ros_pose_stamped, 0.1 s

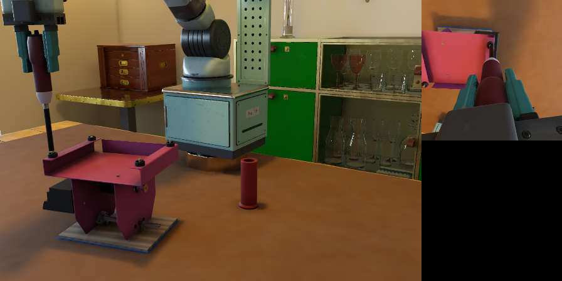R 588 13 352, -1 0 -100, 51 -86 0, 36. Camera 1062 734 417, -79 -56 -26, -57 82 -2
pose: {position: {x: 0.5882, y: 0.0128, z: 0.3523}, orientation: {x: 0.965, y: 0.263, z: -0.004, w: 0.001}}
gripper: {position: 0.0363}

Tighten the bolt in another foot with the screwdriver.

pose: {position: {x: 0.5884, y: 0.0141, z: 0.3573}, orientation: {x: 0.965, y: 0.263, z: 0.002, w: -0.001}}
gripper: {position: 0.0269}
